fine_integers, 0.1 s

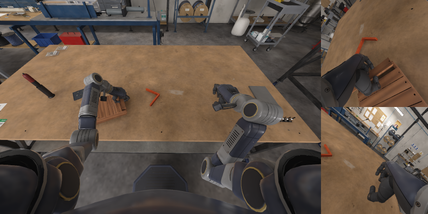R 446 -270 254, 34 1 -94, 94 0 34, 22, tips 17 21 107, 17 73 108, 6 44 74, -10 40 66, -21 39 60. L 571 272 66, 1 15 -99, -37 92 14, 10, tips 18 -30 106, 18 -64 107, 6 -45 63, -10 -43 56, -21 -42 51. Base. Head 0 55. Camera 106 0 669, 57 0 -82, 0 -100 0
44644,-26959,25369,20281,20401,3684,2180,1681,2143,10656,1687,7262,10772,624,4385,7386,-964,3989,6590,-2096,3884,5959,57085,27245,6586,-5858,30408,2291,988,1780,-2979,10576,1809,-6449,10678,643,-4485,6282,-991,-4293,5593,-2144,-4187,5104,0,0,0,-14,9582

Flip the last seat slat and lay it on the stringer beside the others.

44651,-26975,25361,20269,20432,3705,2202,1674,2127,10656,1689,7267,10767,626,4397,7366,-968,3990,6555,-2076,3868,5893,57084,27258,6549,-5859,30407,2292,0,1827,-4135,10125,1994,-5366,10199,645,-4487,6274,-998,-4307,5555,-2115,-4193,5122,14,-8,-2,-17,9584
